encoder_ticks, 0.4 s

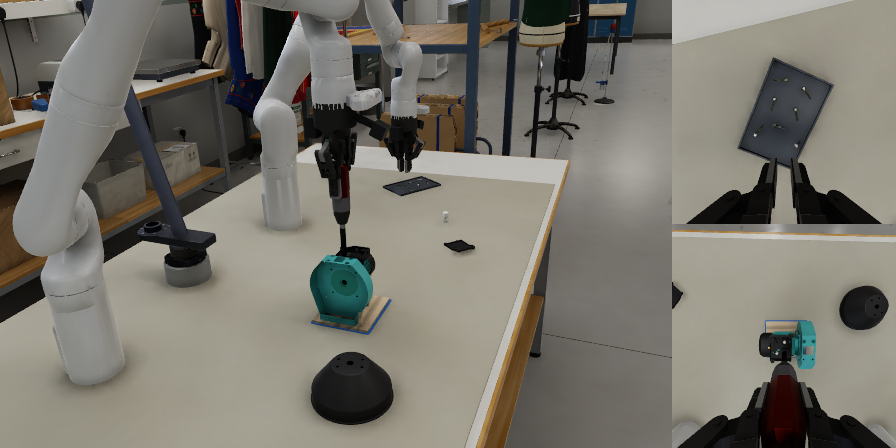R joints 17 30 -45 84 22 75 -62, 390 -2 264, 1 0 -100, 2 -100 0, 30. L joints -47 31 13 113 -11 37 -11, 283 662 86, 0 0 -100, 98 -21 0, 14. Camera 821 -890 605, -41 82 -39, 90 42 -6
2243,2388,1540,3004,2295,2900,1337,30,1516,2398,2199,3339,1920,2468,1927,14

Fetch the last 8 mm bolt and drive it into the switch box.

2240,2390,1540,3013,2294,2888,1337,0,1516,2398,2199,3339,1920,2468,1927,14
